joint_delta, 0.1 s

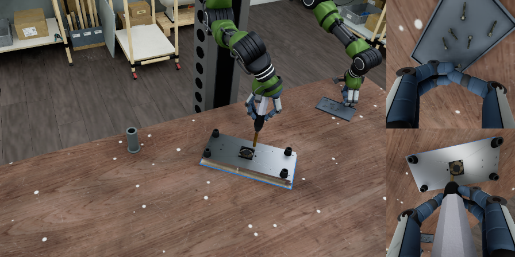R joints 25 7 102 32 -83 129, 525 -362 967, 1 0 -100, -87 -50 -1, 19, tips 0 -17 145, 12 20 146, -12 18 146. L joints -9 19 55 -13 -99 -28, 537 159 781, 16 -12 -98, -77 60 -21, 0, tips 0 4 128, 12 -3 130, -12 -4 130. Torso joints 743. Base. Camera 1071 -1044 1683, -59 44 -68, 59 81 2

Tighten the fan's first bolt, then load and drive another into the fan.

R498498496499506498485t500528486i500475489m500477490 Lt500499499i500502499m500503499 B500500500
